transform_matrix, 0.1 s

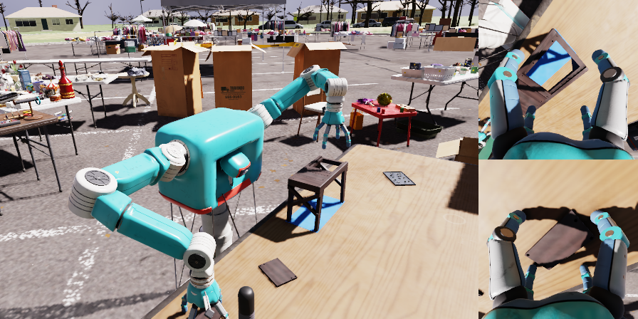R 365 -476 14, -1 0 -100, -99 -11 1, 120, tips 0 -67 123, 67 0 123, 0 66 123, -67 0 123. L 385 291 279, 0 0 -100, 2 100 0, 124, tips 0 69 123, 69 0 123, 0 -69 123, -69 0 123. Base. Camera 825 -938 722, -55 75 -38, 81 58 -2
right matrix: 0.107 -0.994 -0.008 0.365 -0.994 -0.107 0.003 -0.476 -0.003 0.007 -1.000 0.014; gripper: 0.120; thumb: 0.000 -0.067 0.123; index: 0.067 0.000 0.123; middle: 0.000 0.066 0.123; ring: -0.067 0.000 0.123
left matrix: -1.000 0.017 -0.001 0.385 0.017 1.000 0.002 0.291 0.001 0.002 -1.000 0.279; gripper: 0.124; thumb: 0.000 0.069 0.123; index: 0.069 0.000 0.123; middle: 0.000 -0.069 0.123; ring: -0.069 0.000 0.123
base: 0.000 0.000 0.000

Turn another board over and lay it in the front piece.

right matrix: 0.108 -0.994 -0.006 0.365 -0.994 -0.108 0.003 -0.476 -0.003 0.006 -1.000 0.010; middle: 0.000 0.067 0.123
